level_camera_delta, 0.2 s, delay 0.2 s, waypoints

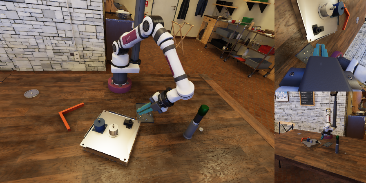R 66 458 418, -58 79 22, -65 -61 45, 6. Camera 1329, 7 62 78, 99 -11 0

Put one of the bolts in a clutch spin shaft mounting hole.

R478495462469562506494
